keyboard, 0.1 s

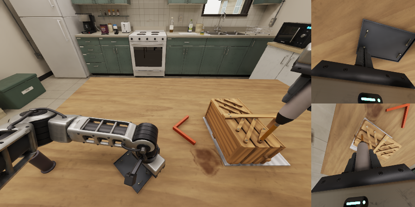R 357 168 220, 9 99 9, -69 0 72, 35. L -26 467 178, 0 100 0, -75 0 66, 2. Base. Camera 486, 0 62 78, 100 0 0

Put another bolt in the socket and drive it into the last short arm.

R> f2 x10 L> d2 r7 w2 q2 l1 x1
